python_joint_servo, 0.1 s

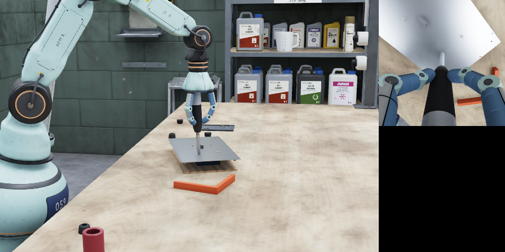R joints -27 14 100 -7 57 86, 411 207 914, 0 -2 -100, 57 -82 2, 24, tips 0 -19 145, 14 9 145, -21 11 146. Torso joints 155. Base. Camera 685 -1395 1244, -18 96 -21, 98 18 -1
arm.servo_j([-0.477, 0.245, 1.744, -0.119, 0.988, 1.501])
arm.gripper.move(0.024)
arm.move_thumb(0.000, -0.019, 0.145)
arm.move_index(0.014, 0.009, 0.145)
arm.move_middle(-0.021, 0.011, 0.146)
torso.move(0.155)
base.move(0.000, 0.000, 0.000)

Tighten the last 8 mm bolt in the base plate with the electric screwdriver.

arm.servo_j([-0.478, 0.246, 1.743, -0.121, 0.991, 1.503])
arm.gripper.move(0.009)
arm.move_thumb(0.000, 0.008, 0.129)
arm.move_index(-0.017, -0.009, 0.119)
arm.move_middle(0.014, -0.008, 0.120)
